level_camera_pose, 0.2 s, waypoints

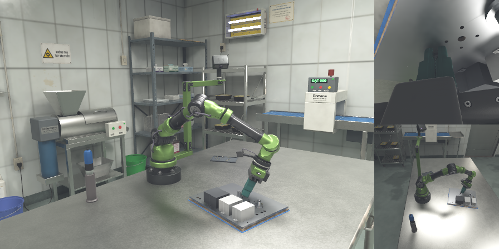R 222 464 1042, -41 91 7, -18 -1 -98, 6. Camera 1259, 0 18 98, 100 2 0
R556616510459591507482499402006

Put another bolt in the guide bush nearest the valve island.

R556617510459591507482499402000
